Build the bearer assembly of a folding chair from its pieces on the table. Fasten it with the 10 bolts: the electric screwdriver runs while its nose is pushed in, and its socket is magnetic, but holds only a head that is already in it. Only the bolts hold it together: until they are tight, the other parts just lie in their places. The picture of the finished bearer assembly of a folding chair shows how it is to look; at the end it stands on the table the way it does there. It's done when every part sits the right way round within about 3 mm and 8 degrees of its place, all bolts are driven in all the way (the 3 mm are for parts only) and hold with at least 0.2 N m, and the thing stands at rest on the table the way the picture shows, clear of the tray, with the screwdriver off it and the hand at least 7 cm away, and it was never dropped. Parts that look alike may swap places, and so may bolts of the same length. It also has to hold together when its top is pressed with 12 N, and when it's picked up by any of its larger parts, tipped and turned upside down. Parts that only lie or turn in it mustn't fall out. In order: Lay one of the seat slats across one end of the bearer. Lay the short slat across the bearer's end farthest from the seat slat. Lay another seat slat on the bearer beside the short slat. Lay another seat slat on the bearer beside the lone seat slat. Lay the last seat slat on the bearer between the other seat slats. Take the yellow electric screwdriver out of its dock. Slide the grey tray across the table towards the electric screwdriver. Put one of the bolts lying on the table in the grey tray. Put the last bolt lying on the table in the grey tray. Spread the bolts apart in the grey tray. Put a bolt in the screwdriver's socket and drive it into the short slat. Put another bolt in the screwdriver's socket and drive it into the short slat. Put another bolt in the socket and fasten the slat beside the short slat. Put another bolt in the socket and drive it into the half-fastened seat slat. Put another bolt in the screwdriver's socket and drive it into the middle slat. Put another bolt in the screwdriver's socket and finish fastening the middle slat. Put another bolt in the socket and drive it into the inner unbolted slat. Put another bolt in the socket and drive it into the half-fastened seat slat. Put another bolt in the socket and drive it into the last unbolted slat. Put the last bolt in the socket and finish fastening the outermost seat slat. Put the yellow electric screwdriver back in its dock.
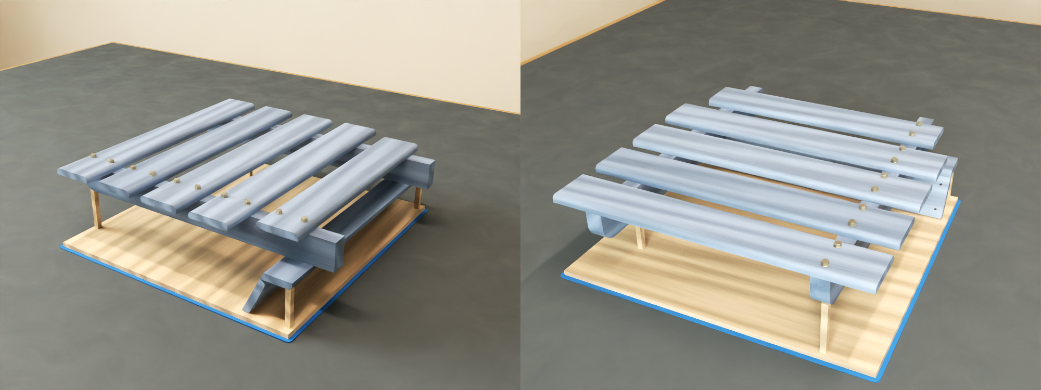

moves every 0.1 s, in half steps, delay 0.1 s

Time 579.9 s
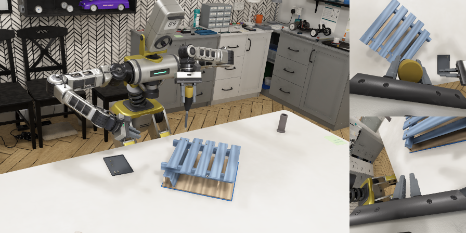C526 R479709629568558545512552415011e386662647 L535666631511590458403500475036e576633705

R461522485529560571500 L594516488500470498500
R465520487527566567496 L588516489500470500500
R467518487526570563500 L582518489500470500500
R467516487524576557500 L572520491500474500500
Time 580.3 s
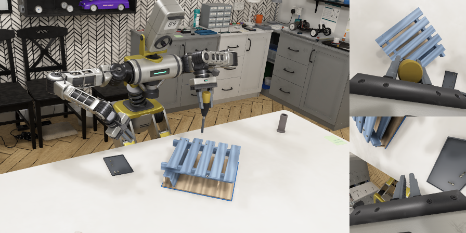C526 R472713627552578535456559432010e385659648 L552669629519590461410501456036e582636708

R470516489520580553500 L558522494500480498500
R472514489516582549500 L540522496500486500500
R472512489514586546500 L524520497500492500500
R474512489512588542503 L512516500
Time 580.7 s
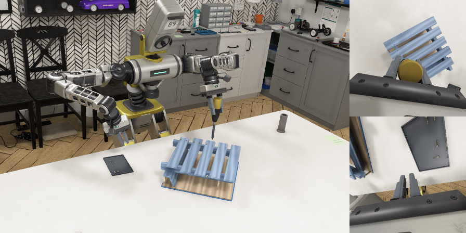C526 R465717624532592521407535487010e385659648 L565675627525590465419500442036e584639709

R474512489508590540500 L504512500
R474512489503590536496 L500508500
R474510489499588532500 L498504500
R476512491497582528500 L498500502
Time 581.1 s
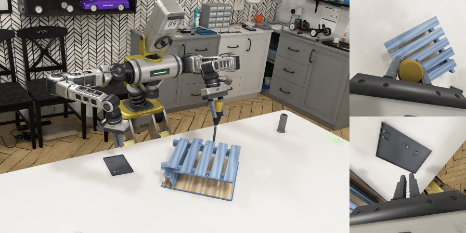C526 R459719621515598510414508550009e386660647 L566677627526590465419501441036e585640709

R478518493495576524500
R482524495493558518500
R486526497494540512500
R494522498496522506500
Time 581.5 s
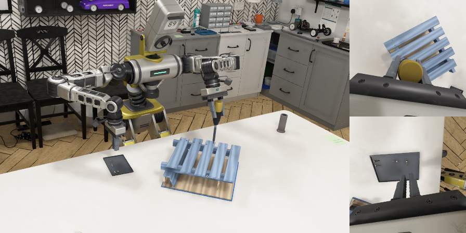C526 R455723620502600501446500584009e387662646 L566678627526590465419501442036e585640710

R498518500
R500512500500502500500
R500508500
R500504500
